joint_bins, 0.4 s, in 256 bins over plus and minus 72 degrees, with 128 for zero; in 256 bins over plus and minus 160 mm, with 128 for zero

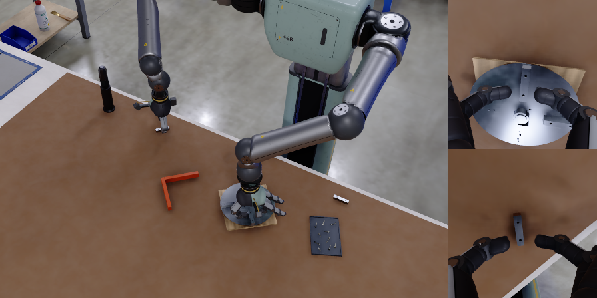R joints 86 79 -127 114 -58 -18 -104, 313 -449 31, -7 -7 -100, -69 -71 10, 29, tips 0 -24 129, 23 102 129, 0 23 131, -23 98 133. L joints 81 6 -113 72 -70 0 -73, 520 43 40, -6 8 -99, 63 -77 -10, 27, tips 0 24 129, 23 -98 133, 0 -21 131, -23 -103 129. Torso joints 783. Base. Camera 1501 451 1477, -60 -32 -73, -49 87 2

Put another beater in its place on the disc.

126 127 128 127 130 128 128 45 128 131 127 128 126 130 128 125 127 128 126 130 128 128 128 128 128 128 128 53 128 128 128 128 128 128 128 128 128 128 128 128 128 128 128 128
